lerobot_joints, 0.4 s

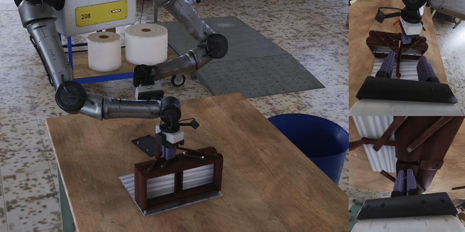R joints 37 3 -64 72 34 -89 142, 468 37 179, 0 0 -100, 100 9 0, 6. L joints 30 39 -103 126 -49 -80 -86, 309 84 273, 90 -26 -36, -27 -96 0, 54. Torso joints 583. Base. Camera 1778 -906 1174, -71 52 -46, 58 81 2
{"right_j1.pos": 36.7, "right_j2.pos": 2.7, "right_j3.pos": -63.7, "right_j4.pos": 71.8, "right_j5.pos": 33.6, "right_j6.pos": -88.5, "right_j7.pos": 141.8, "right_grip.pos": 6, "left_j1.pos": 29.6, "left_j2.pos": 38.9, "left_j3.pos": -103.2, "left_j4.pos": 125.6, "left_j5.pos": -48.8, "left_j6.pos": -79.7, "left_j7.pos": -85.6, "left_grip.pos": 57, "t1.pos": 582.7, "forward.pos": 0.0, "left.pos": 0.0, "turn_left.pos": 0.0}

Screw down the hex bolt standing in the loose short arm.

{"right_j1.pos": 38.4, "right_j2.pos": 3.7, "right_j3.pos": -66.6, "right_j4.pos": 71.9, "right_j5.pos": 36.4, "right_j6.pos": -87.1, "right_j7.pos": 131.5, "right_grip.pos": 22, "left_j1.pos": 29.7, "left_j2.pos": 39.0, "left_j3.pos": -103.2, "left_j4.pos": 125.6, "left_j5.pos": -48.8, "left_j6.pos": -79.7, "left_j7.pos": -85.6, "left_grip.pos": 57, "t1.pos": 582.8, "forward.pos": 0.1, "left.pos": 0.2, "turn_left.pos": 0.0}
